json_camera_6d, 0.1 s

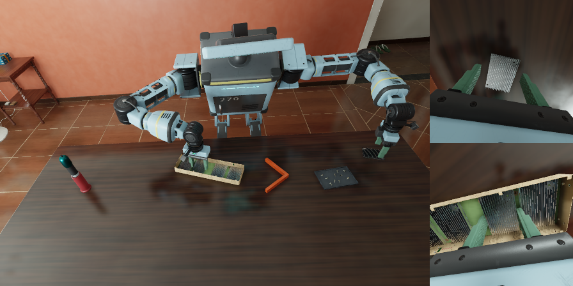R -72 105 1146, 8 71 70, -95 -16 27, 56. L 748 25 1113, 8 72 69, -30 68 -67, 76. Base. Camera 887, -8 -72 -69
{"right": {"position": [-0.072, 0.105, 1.146], "rotation": [-0.309, 0.682, -0.663, -0.948, -0.164, 0.273], "gripper": 0.056}, "left": {"position": [0.748, 0.025, 1.113], "rotation": [0.950, 0.157, -0.270, -0.302, 0.680, -0.668], "gripper": 0.076}, "base": [0.000, 0.000, 0.000]}

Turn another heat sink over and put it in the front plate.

{"right": {"position": [-0.076, 0.104, 1.147], "rotation": [-0.309, 0.682, -0.662, -0.948, -0.165, 0.272], "gripper": 0.045}, "left": {"position": [0.748, 0.025, 1.113], "rotation": [0.950, 0.157, -0.270, -0.302, 0.680, -0.668], "gripper": 0.076}, "base": [0.000, 0.000, 0.000]}
